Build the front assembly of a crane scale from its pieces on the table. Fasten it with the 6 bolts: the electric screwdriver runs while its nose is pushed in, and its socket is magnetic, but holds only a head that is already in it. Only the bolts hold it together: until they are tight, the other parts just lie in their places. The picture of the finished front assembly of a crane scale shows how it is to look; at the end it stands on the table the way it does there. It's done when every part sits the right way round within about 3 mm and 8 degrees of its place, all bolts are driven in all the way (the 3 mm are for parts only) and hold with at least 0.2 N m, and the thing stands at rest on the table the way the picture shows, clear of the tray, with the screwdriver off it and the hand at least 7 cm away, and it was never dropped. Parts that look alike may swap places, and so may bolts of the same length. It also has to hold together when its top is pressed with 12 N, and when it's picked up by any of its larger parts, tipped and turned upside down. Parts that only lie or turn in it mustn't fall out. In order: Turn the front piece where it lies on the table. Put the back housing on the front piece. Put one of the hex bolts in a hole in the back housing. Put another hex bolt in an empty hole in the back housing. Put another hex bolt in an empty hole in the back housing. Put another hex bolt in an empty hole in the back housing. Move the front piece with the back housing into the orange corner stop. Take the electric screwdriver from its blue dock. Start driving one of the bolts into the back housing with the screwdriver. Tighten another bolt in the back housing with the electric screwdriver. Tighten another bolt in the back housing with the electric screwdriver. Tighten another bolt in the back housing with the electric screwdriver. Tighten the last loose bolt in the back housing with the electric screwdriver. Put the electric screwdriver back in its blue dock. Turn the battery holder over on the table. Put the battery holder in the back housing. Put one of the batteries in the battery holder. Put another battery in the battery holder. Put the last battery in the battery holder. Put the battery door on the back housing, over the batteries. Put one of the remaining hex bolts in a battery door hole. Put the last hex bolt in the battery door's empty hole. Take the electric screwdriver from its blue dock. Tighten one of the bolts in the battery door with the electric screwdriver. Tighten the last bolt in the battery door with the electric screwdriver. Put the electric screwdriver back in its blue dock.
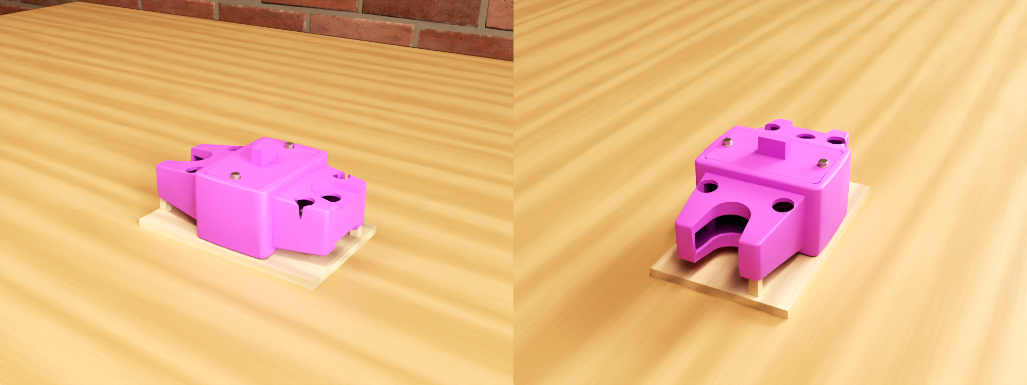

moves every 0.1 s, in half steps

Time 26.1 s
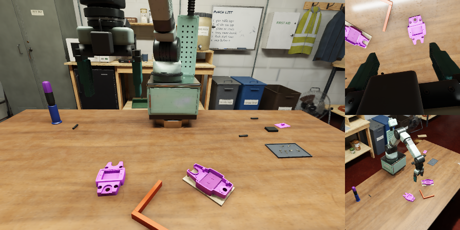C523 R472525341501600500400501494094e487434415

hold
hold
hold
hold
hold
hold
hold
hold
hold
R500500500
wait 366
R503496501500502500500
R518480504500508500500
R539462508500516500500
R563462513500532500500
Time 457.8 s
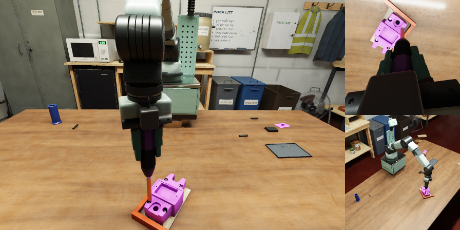C523 R492555328501600500406501467032e490452397

hold
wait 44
R501492504500510500500
R505480515500530500500
R510474522500550500500
R515480525500562500500
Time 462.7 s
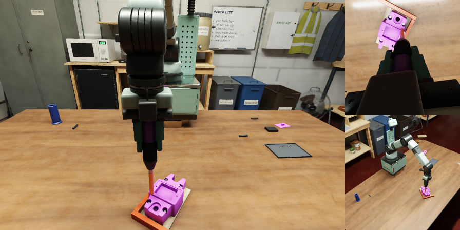C523 R493552331501600500400501492032e492449399

R515490527500568500500
R516494528500570500500
R515494527500570500500
R513498525500570500500
R511500526500568500500
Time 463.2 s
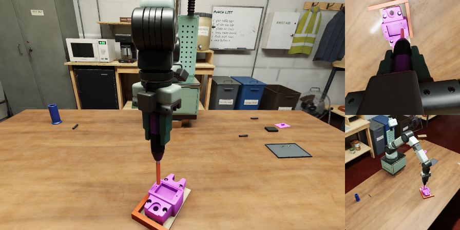C523 R497551338501600500415501553032e500444403

R513500525500570500500
R513502527500570500500
R514504529500570500500
R514510529502564499500
R512516523502548499500
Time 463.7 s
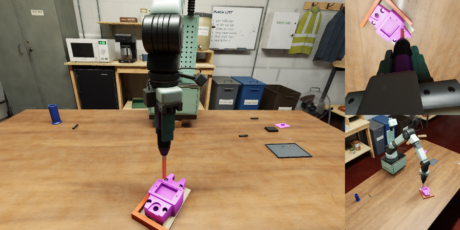C523 R500553345501600500461500592032e507441407

R505516515500530500500
R503510508501516502500
hold
R502498499500500500500
hold
hold
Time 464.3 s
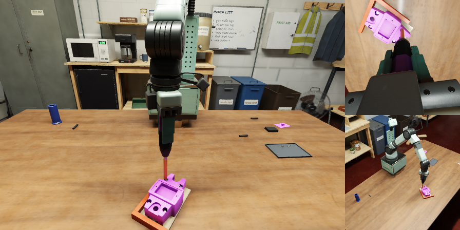C523 R501555347501600500471500596032e509442407

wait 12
R504500499
R506504498
R504506499
R502504499
R500504500
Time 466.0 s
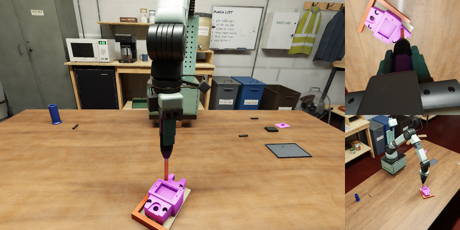C523 R502556346500600500471500596032e510442406

R500498500
hold
hold
hold
hold
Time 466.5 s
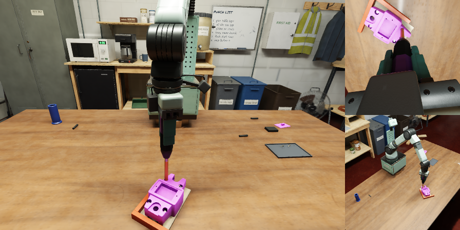C523 R501556346500600500471500596032e510442406

hold
hold
hold
hold
hold
hold
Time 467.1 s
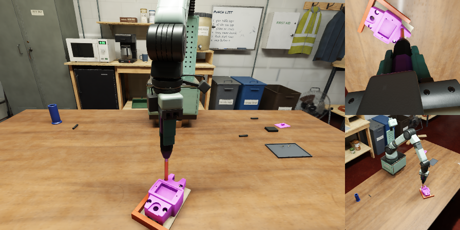C523 R501556346500600500471500596032e510442406

hold
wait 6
R500500500
R500504500
R500508500
hold
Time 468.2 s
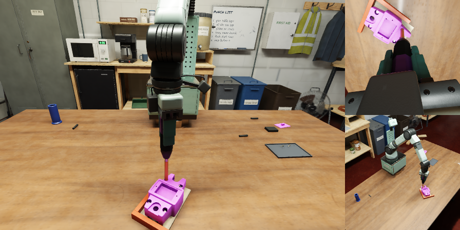C523 R501557346501600500471500596032e510443406

hold
R500506500
hold
R501506502
hold
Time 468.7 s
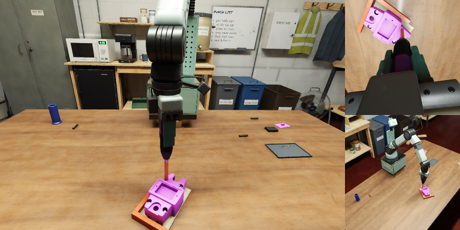C523 R502557346501600501471500596032e510443405

R500504500
R500506500
hold
hold
hold
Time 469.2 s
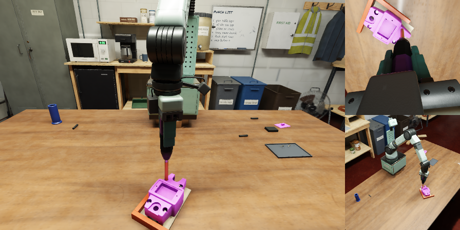C523 R502557346501600501471500596032e510443405

hold
hold
hold
hold
hold
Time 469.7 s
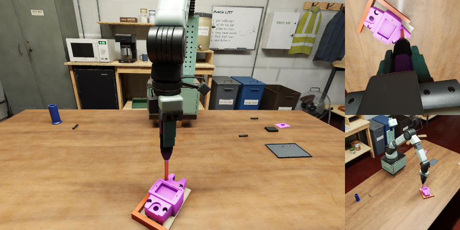C523 R502557346501600501471500596032e510443405

R500506500
hold
hold
hold
R500506500
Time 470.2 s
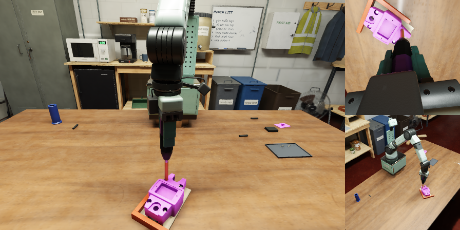C523 R502558346501600501471500596032e510443405

hold
hold
hold
R500506500
hold
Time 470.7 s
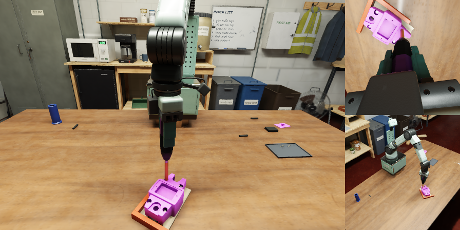C523 R502558346501600501471500596032e510443405

hold
R500506500
hold
hold
hold
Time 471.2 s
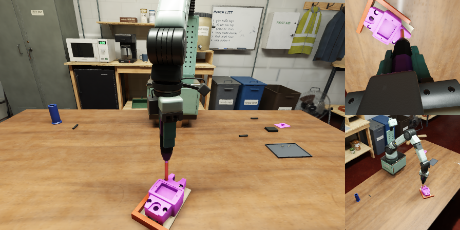C523 R502558346501600501471500596032e510443405

R500506500
hold
hold
R500506500
hold
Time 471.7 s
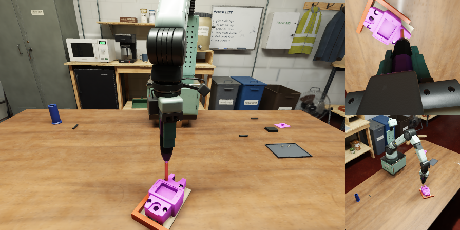C523 R502558346501600501471500596032e510443405

hold
hold
hold
Re508504497
hold
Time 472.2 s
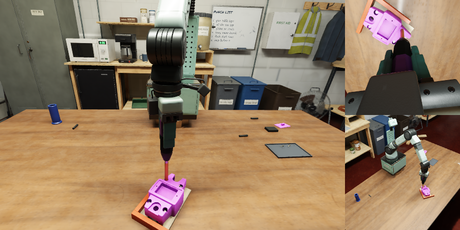C523 R502558346501600501471500596032e510444405

R500506500
R500508500
hold
hold
hold
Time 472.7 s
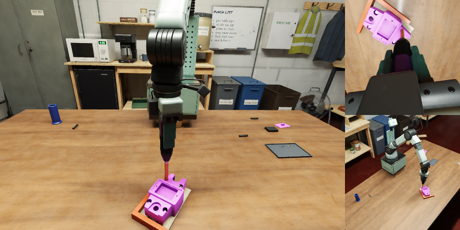C523 R502559346501600501471500596032e511444405

R500508500
hold
hold
hold
hold
